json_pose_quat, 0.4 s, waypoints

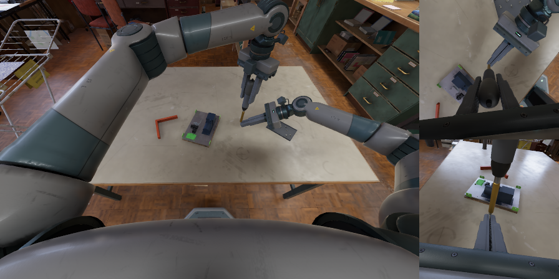R 587 -179 92, 10 84 -54, 99 -11 0, 2. L 587 -163 262, 0 0 -100, -78 -63 0, 34. Base. Head -1 56. Camera 127 -4 649, 55 0 -84, -1 -100 0
{"right": {"position": [0.587, -0.179, 0.092], "rotation": [0.319, -0.655, -0.584, -0.358], "gripper": 0.002}, "left": {"position": [0.587, -0.163, 0.262], "rotation": [0.001, -0.902, 0.433, -0.002], "gripper": 0.034}, "base": [0.000, 0.000, 0.000], "head": [-0.009, 0.986]}

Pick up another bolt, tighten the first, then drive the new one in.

{"right": {"position": [0.587, -0.179, 0.093], "gripper": 0.000}, "left": {"position": [0.587, -0.163, 0.258], "rotation": [0.001, -0.921, 0.391, -0.001], "gripper": 0.024}, "head": [-0.011, 0.986]}
